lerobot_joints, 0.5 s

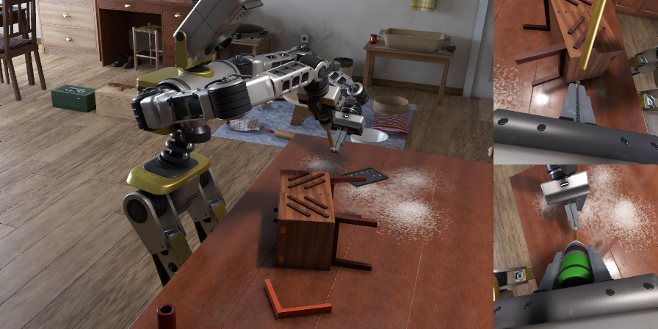R joints 109 14 -90 92 -63 59 -13, 400 124 328, 0 58 -82, 100 0 -1, 37. L joints 91 76 -101 104 -44 63 -79, 400 237 188, 0 -75 -66, -100 0 0, 2. Torso joints 384. Base. Camera 987 -1352 885, -45 79 -41, 86 50 2
{"right_j1.pos": 109.1, "right_j2.pos": 14.1, "right_j3.pos": -90.3, "right_j4.pos": 92.5, "right_j5.pos": -63.2, "right_j6.pos": 58.9, "right_j7.pos": -13.0, "right_grip.pos": 33, "left_j1.pos": 91.5, "left_j2.pos": 76.3, "left_j3.pos": -101.4, "left_j4.pos": 103.7, "left_j5.pos": -43.8, "left_j6.pos": 62.8, "left_j7.pos": -79.1, "left_grip.pos": 1, "t1.pos": 384.4, "forward.pos": 0.0, "left.pos": 0.0, "turn_left.pos": 0.0}

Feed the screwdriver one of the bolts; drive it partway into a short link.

{"right_j1.pos": 108.7, "right_j2.pos": 13.6, "right_j3.pos": -90.6, "right_j4.pos": 92.3, "right_j5.pos": -63.7, "right_j6.pos": 58.2, "right_j7.pos": -12.8, "right_grip.pos": 0, "left_j1.pos": 91.3, "left_j2.pos": 75.9, "left_j3.pos": -101.3, "left_j4.pos": 104.0, "left_j5.pos": -43.6, "left_j6.pos": 62.5, "left_j7.pos": -78.6, "left_grip.pos": 0, "t1.pos": 384.5, "forward.pos": 0.0, "left.pos": 0.0, "turn_left.pos": 0.0}
